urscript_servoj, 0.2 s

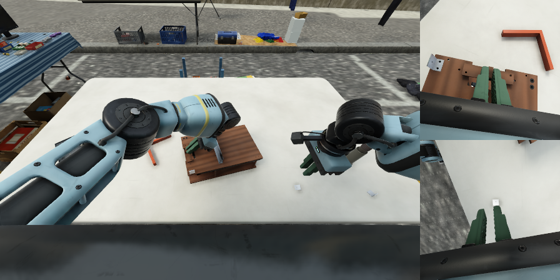R joints 84 66 -68 128 -100 94 148, 378 -301 182, 0 -1 -100, 100 1 0, 14. L joints 104 -12 -121 47 92 -107 -17, 505 82 105, -18 68 -71, 97 25 0, 7. Torso joints 456. Base. Camera 159 0 605, 62 0 -78, 0 -100 0
servoj([1.4608, 1.1598, -1.1821, 2.2262, -1.7437, 1.6484, 2.5911]) # right
rq_move(223) # right
servoj([1.8068, -0.2016, -2.1043, 0.8207, 1.6038, -1.8622, -0.3049]) # left
rq_move(239) # left
set_torso([0.456])
set_base([0.000, 0.000, 0.0000])

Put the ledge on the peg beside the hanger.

servoj([1.8033, -0.2034, -2.1055, 0.8164, 1.6018, -1.8605, -0.3065]) # left
rq_move(255) # left
